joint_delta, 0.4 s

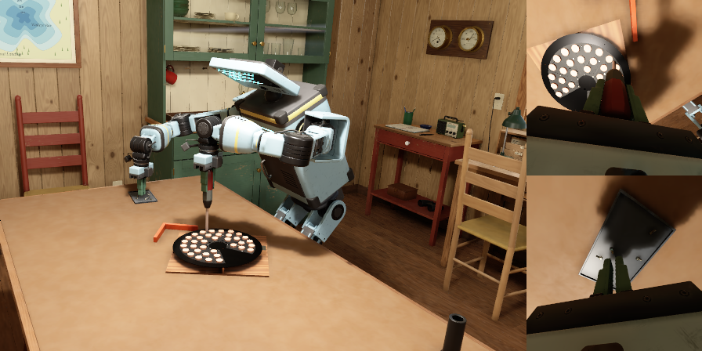R joints 99 45 -80 84 -103 84 91, 568 -303 30, 0 0 -100, -80 -60 0, 6. L joints 123 41 -87 103 -85 95 2, 506 195 199, 0 0 -100, -86 -51 0, 32. Torso joints 385. Base. Camera 1220 1587 719, -54 -79 -29, -84 54 6

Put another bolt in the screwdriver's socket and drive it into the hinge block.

R495497499487498493490502 L497500499500496497500468 B500500500
